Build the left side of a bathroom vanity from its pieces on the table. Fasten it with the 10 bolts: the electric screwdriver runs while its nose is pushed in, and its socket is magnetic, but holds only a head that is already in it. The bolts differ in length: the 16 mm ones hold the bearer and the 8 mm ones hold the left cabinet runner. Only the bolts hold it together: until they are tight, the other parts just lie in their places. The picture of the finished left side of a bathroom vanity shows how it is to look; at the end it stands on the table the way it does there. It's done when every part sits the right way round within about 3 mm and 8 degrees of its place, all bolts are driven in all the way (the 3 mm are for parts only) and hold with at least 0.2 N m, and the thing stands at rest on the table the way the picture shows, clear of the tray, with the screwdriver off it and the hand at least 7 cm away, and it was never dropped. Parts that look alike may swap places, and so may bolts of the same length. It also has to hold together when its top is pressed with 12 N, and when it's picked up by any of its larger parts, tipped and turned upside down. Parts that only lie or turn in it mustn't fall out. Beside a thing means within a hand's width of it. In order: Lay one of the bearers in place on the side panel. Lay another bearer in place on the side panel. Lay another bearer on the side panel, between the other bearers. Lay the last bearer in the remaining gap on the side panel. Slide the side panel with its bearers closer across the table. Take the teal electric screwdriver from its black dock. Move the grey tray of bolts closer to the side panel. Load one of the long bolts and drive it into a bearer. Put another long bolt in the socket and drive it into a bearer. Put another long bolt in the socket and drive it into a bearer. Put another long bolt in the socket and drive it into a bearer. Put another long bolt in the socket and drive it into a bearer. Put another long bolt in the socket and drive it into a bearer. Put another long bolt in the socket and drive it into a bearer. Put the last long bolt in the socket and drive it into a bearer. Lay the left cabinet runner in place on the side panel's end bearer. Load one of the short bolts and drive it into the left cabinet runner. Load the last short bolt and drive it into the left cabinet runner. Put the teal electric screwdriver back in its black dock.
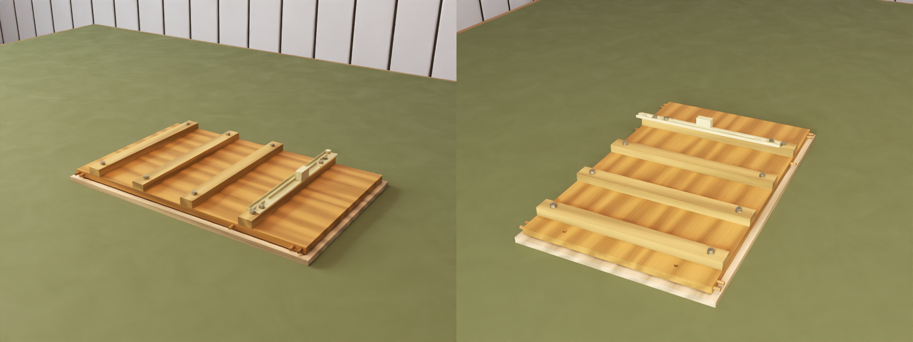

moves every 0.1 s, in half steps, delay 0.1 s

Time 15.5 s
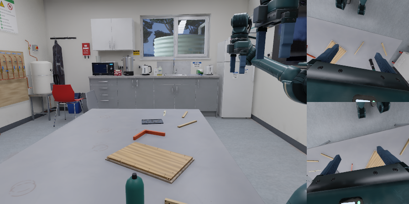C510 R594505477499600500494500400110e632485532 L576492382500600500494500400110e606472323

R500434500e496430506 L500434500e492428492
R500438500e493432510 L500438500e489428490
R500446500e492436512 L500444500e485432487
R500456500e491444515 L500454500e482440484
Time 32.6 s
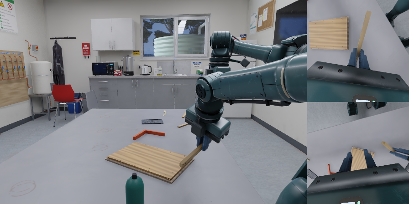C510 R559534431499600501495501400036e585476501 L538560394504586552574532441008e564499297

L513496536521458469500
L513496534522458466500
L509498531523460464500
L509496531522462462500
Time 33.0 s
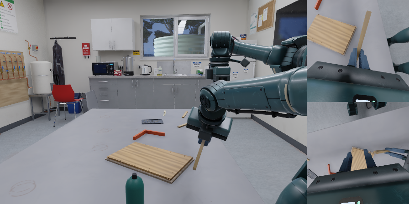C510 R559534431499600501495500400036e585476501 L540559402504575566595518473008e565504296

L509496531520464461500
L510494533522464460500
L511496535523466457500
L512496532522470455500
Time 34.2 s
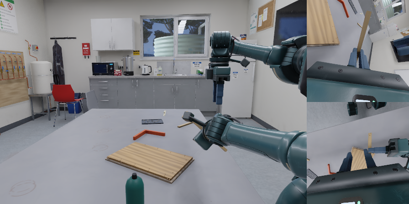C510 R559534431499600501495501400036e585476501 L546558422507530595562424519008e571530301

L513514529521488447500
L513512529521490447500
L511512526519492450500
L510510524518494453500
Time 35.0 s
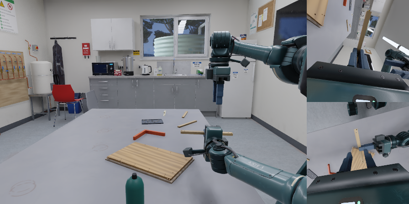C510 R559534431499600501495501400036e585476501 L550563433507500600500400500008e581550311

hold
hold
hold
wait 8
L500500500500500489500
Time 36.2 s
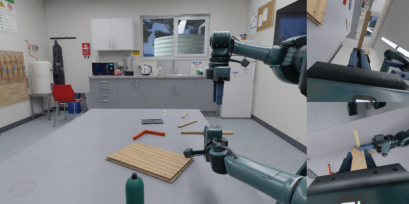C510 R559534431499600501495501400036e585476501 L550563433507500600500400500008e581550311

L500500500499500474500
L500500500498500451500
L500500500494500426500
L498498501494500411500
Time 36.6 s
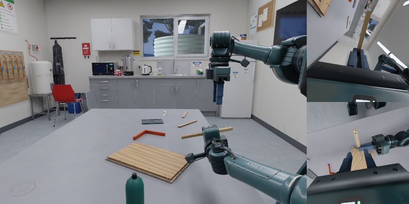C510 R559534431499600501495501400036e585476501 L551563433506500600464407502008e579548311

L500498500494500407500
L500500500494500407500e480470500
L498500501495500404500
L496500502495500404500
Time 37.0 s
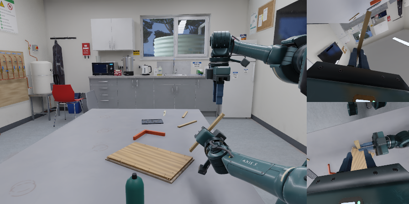C510 R559534431499600501495501400036e585475501 L551563433506499600412454505008e575542311

L498500501493500405500
L498500501493500405500
L499500498495500404500
L499500498495500404500
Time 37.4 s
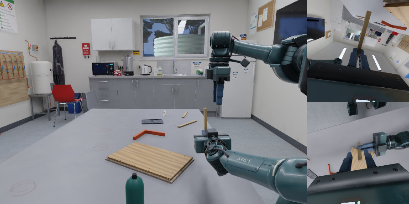C510 R559534431499600501495501400036e585475501 L551563433506499600403525505008e571537311

L500498500493500405500
L501498502494500407500
L500500500496500406500
L500500500496500406500
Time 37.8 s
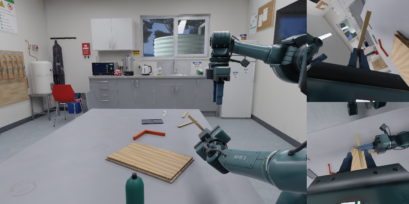C510 R559534431499600501495501400036e585475501 L551562433505500600444583503008e567531312

L500500500495500408500
L500500500496500427500
L498500501497500449500
L498500501499500472500
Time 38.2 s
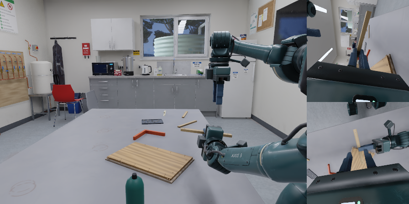C510 R559534431499600501495501400036e585475501 L550562433505500600496600500008e565527313

hold
hold
L500500500500500500500
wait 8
R500500500500500500496
R498510501
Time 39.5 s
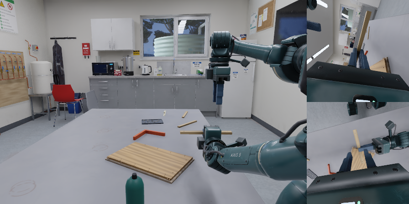C510 R559534431499600501495501400036e585475501 L550562433505500600500600500008e564527314

R496524502
R496548500
R493566499
R491578500
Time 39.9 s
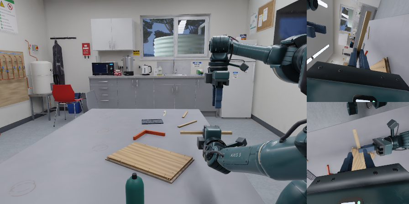C510 R558541431500600501495501400032e583480501 L550562433505500600500600500008e564527314

R490582502
R494572501498498501500
R496556500e493520494
R500538500
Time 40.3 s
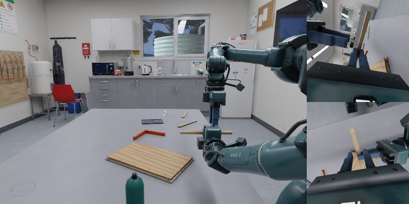C510 R557558431500600500496500400032e581487500 L550562433505500600500600500008e564527314

R500526500
R502518499
R500510500
R500504500
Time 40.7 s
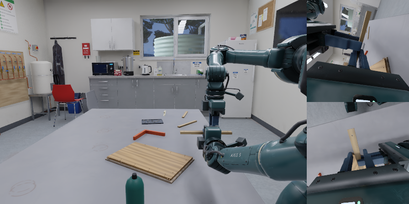C510 R557563431499600500496500400032e580489500 L550562433505500600500600500008e564527313

hold
R500500500500500500468
hold
hold
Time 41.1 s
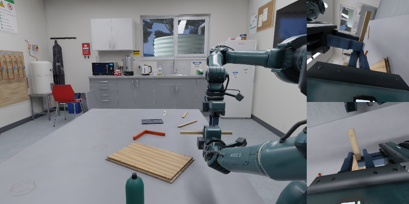C510 R557563431499600500496500400022e580489500 L550562433505500600500600500008e564527313

hold
hold
hold
hold
R500500500500500500500
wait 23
L500500500500500500532
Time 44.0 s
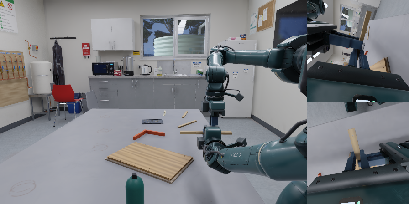C510 R557563431499600500496500400015e580489500 L550562433505500600500600500008e564527313

hold
hold
hold
hold
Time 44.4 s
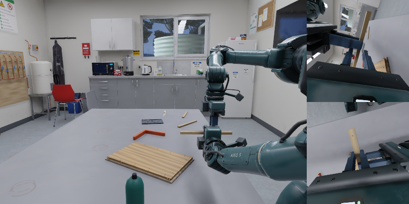C510 R557563431499600500496500400015e580489500 L550562433505500600500600500038e564527313

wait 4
L501500497
R500500500500502500500 L500500485
R497500499500504500500 L500498465
R490504498500512500500 L499498448
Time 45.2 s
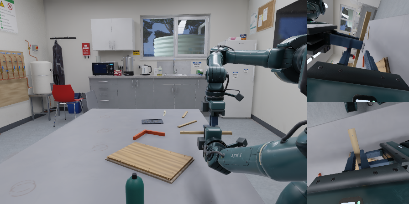C510 R557563431499600500495500400015e580489499 L550562430505500600500600500040e565526310

R483510496500528500500 L496496436499500503500
R476514495500542500500 L495496430493502510500
R471516493501552502500 L497492429486502524500
R468516492501558502500 L499488433478504540500
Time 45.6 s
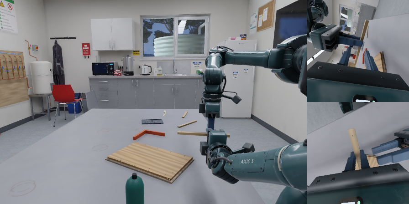C510 R552566430500600500471500404015e578491497 L550561416505504600495600496040e567519298

R467518495500560500500 L500482436472508551500
R465518496500560500500 L501480438469512559500
R464518492500560500500 L500480435466516561500
R463518490499560503500e484506479 L498480431465520559500
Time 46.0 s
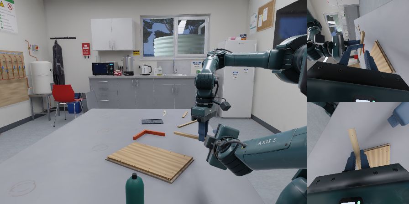C510 R545570429500600501432501427015e575494493 L550557402505527596456587478040e570500288

R466520491499560503500 L499480433465524559500
R467520495501558502500 L500482436464528557500
R468518497500558500500 L500480435465532555500
R467516495500560500500 L497474434464536553500e531396506
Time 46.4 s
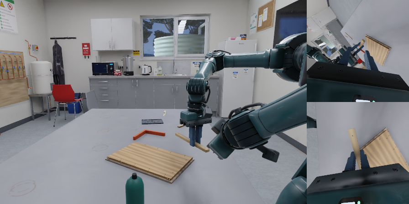C510 R538574427500600501407500464015e572497489 L550553387504553585420552471040e574476286

R464518494500560500500 L498472431464540548500e538414503
R464520494501560502500e488510477 L497474429463544545500e542438492
R464518494501560502500 L495474428462546543500e539456485
R464518492498558501500 L495476428463548540500e536470482
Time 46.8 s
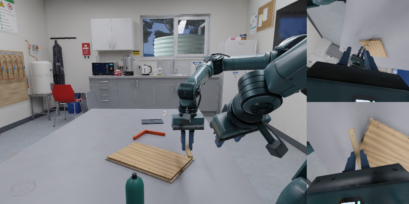C510 R530578425500600501400500509015e569499484 L549548372504575567401514491040e583463284

R464520494498558501500 L496476432463550536500e531484480
R467526495501552502500 L497476434464552531500e527502477
R475530493501538502500 L496472432463556530500e522512475
R485532496500524500500 L495472430461558526500e516520476
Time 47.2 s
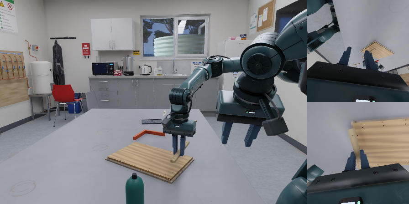C510 R523583424500600501412500548015e567503478 L549542357503590543405490529040e590462278

R495528498 L497472429461558521500e510524478
R500522500 L499474428462558517500e507528482
R499510498501500502500 L497474429464558512500e502528486
L497478438468550507500
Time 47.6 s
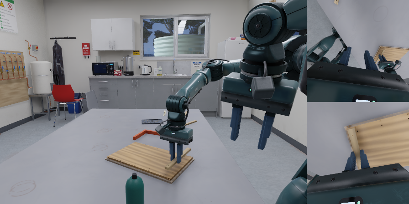C510 R522589423500600500416500554015e567506476 L548536341501599516428490569040e592468274

R500500500500500500500 L496484456476536504500
L498490475484522503500
L500496489
hold
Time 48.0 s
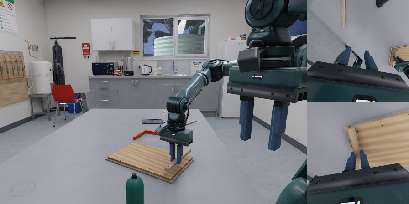C510 R522589423500600500416500555015e567506476 L547533333500600500447500585040e592467274

hold
hold
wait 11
R498504501
R493510503
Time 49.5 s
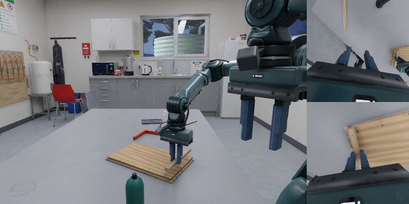C510 R521589423500600501416500555015e567506476 L547533333500600500447500585040e592467274

R489518505
R485520505
R489518505
R496512502
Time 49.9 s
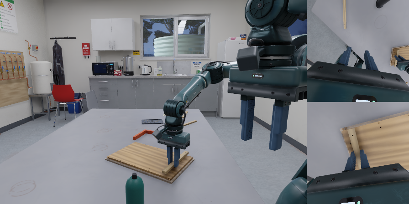C510 R519593424500600501416500554015e567509474 L547533333500600500447500585040e592467274

R498508501
R498504501
R500504500
R499504498
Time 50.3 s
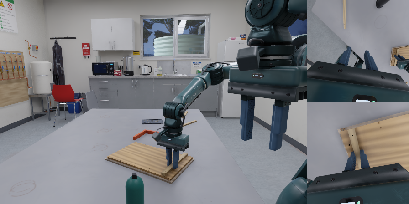C510 R519594424500600501416500554015e567510474 L547533333500600500447500585040e592467274

R500504500
hold
R503502501
R501502502
R499502503
R497504499
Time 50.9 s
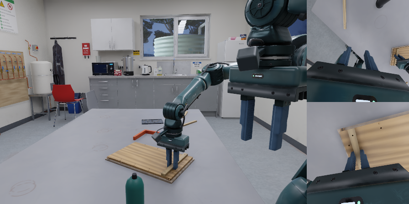C510 R519595424500600501416500554015e567510474 L547533333500600500447500585040e592467274

hold
R500504496
R501504497
R502504499
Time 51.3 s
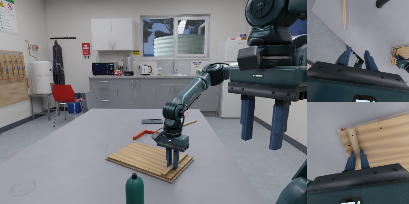C510 R518595424500600501416500554015e567510474 L547533333500600500447500585040e592467274

hold
R500506500
hold
hold
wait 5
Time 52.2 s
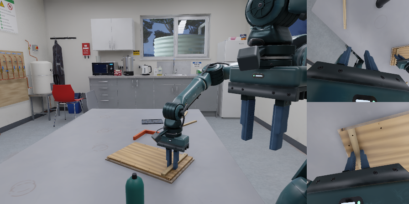C510 R518595424500600500416500554015e567510474 L547533333500600500447500585040e592467274

hold
hold
hold
R500504500
R500502500500500500519
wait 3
R504502498
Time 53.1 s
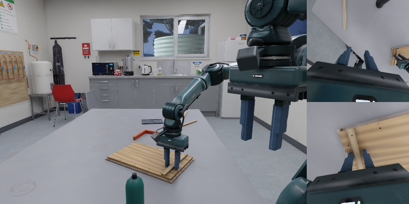C510 R518595425500600500416500555034e567510474 L547533333500600500447500585040e592467274

hold
hold
R502500499
R502496499
R499482498
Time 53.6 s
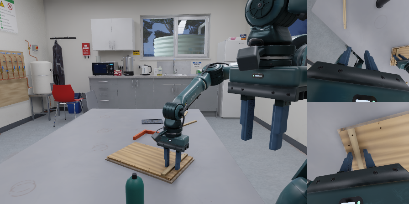C510 R519595424500600500416500554034e567510474 L547533333500600500447500585040e592467274

R497464497
R495444493
R493426490
R488420483
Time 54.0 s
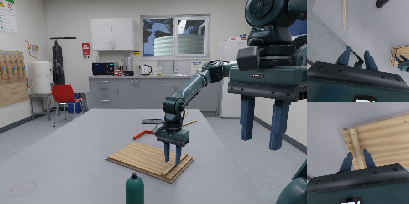C510 R518585423500600500416500554034e566504475 L547533333500600500447500585040e592467274

R487424480
R489442481
R493462488
R497482493
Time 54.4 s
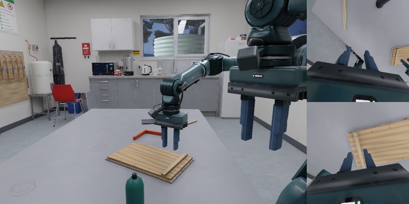C510 R516571420500600501416500555034e565498473 L547533333500600500447500585040e592467274

R499494498
hold
hold
hold
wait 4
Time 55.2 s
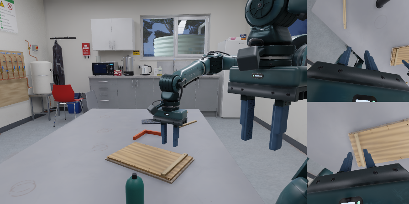C510 R515569419500600501416500555034e565498473 L547533333500600500447500585040e592467274

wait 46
L498504496500500500530
L494512487
L489524474
L483538457500496500500e510538478
L480548443500494500500
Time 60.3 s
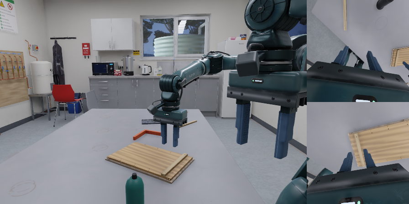C510 R516569419500600500416500555034e565498473 L546536329500600500446500584065e594472271

L476556436500494500500
L476560436500496500500e515544480
L477560438500496500500
L478556440500494500500
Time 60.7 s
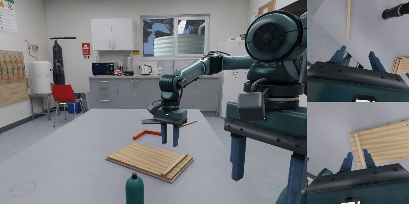C510 R516570419500600501416500555034e565498473 L541549315501600501443500582070e597481267

L478556440498494501500
L478558440498494501500
L476556436500494500500e507534490
L477554434500494500500
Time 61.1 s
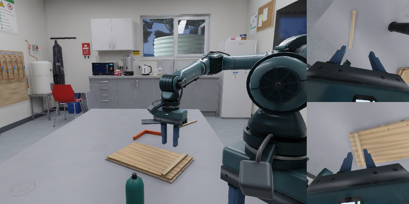C510 R515569419500600500416500555034e565497473 L536561302501600500440500580070e598487265

L478556435499494503500
R500502500 L479548448499496503500
L485534465
L491518480500498500500
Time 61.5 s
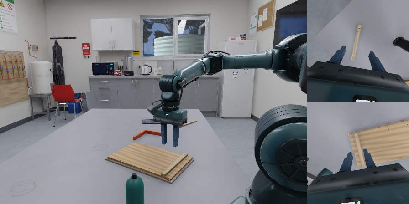C510 R515569419500600501416500555034e565497473 L531572289501600501437500577070e597491265

L497508493
hold
hold
hold
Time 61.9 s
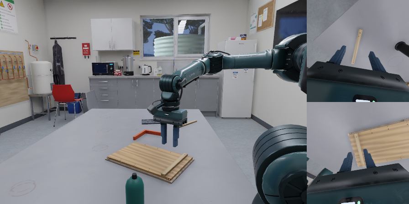C510 R515569419500600501416500555034e565497473 L531574288501600501436500577070e597491265

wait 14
L500500500500500500461
L503512501
L506526504
L511550510
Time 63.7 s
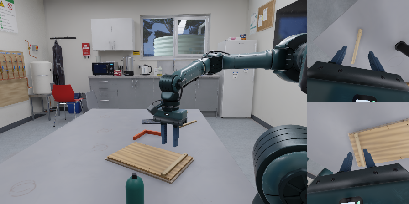C510 R515569419500600501416500555034e565497473 L531576288501600501436500577057e596492265

L514570518
L515574515
L515566509500498500500e492528506
L509552505
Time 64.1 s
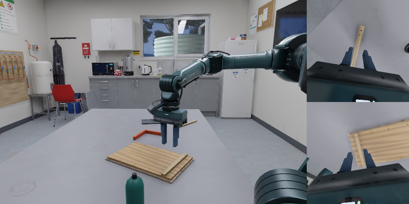C510 R515569419500600501416500555034e565497473 L534590291501600500436500577031e593497267

L503538503
L501524502
L500514500
L500506500
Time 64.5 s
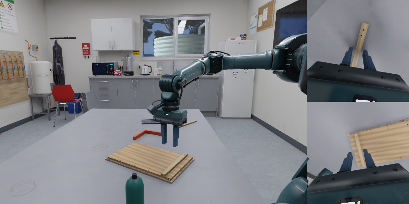C510 R515569419500600500416500555034e565497473 L535598292501600500435500576031e592500268

hold
L500500500500500500469
hold
hold
